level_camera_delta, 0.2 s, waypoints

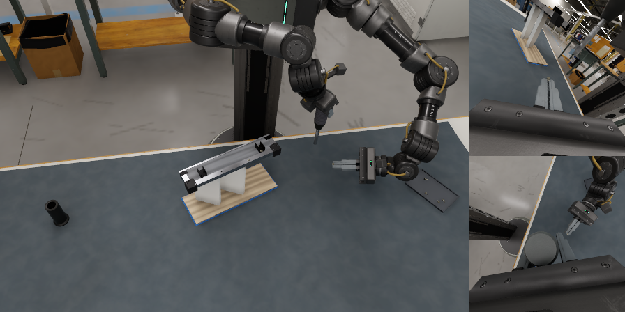R 264 800 808, 41 86 32, 63 -1 -78, 37. L 338 1014 764, -96 21 17, 10 -33 94, 2. Base. Camera 1099, 0 78 62, 100 -1 0

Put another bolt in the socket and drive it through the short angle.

R500504499499500500490 L468489519481516521498 B500500500
